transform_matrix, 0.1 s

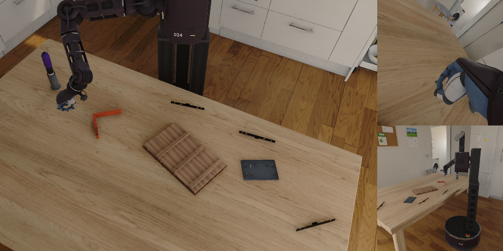R 347 -506 71, 0 0 -100, 23 -97 0, 0, tips 14 34 90, 16 44 91, 5 38 53, -8 36 47, -18 35 43. Base. Camera 1304 -46 1208, -62 5 -79, 1 100 6
matrix: 0.973 0.229 -0.002 0.347 0.229 -0.973 -0.001 -0.506 -0.002 0.001 -1.000 0.071; gripper: 0.000; thumb: 0.014 0.034 0.090; index: 0.016 0.044 0.091; middle: 0.005 0.038 0.053; ring: -0.008 0.036 0.047; little: -0.018 0.035 0.043
base: 0.000 0.000 0.000

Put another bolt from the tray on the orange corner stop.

matrix: 0.973 0.229 -0.002 0.347 0.229 -0.973 -0.002 -0.506 -0.002 0.001 -1.000 0.071; thumb: 0.014 0.037 0.088; index: 0.017 0.039 0.088
base: -0.007 -0.026 0.000
